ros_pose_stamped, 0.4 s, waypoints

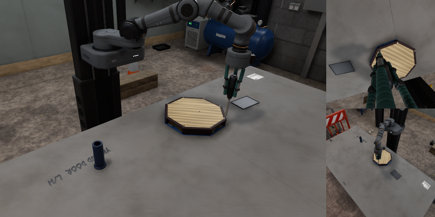R 633 303 197, -2 1 -100, 42 -91 -2, 35. Base. Camera 1184 -618 715, -63 58 -52, 66 75 4
pose: {position: {x: 0.6331, y: 0.3032, z: 0.1969}, orientation: {x: -0.976, y: -0.217, z: 0.008, w: 0.006}}
gripper: {position: 0.0355}
base: {forward: 0.0000, left: 0.0000, turn_left: 0.000}

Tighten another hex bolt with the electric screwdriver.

pose: {position: {x: 0.6278, y: 0.3026, z: 0.1835}, orientation: {x: -0.976, y: -0.218, z: 0.007, w: 0.006}}
gripper: {position: 0.0263}
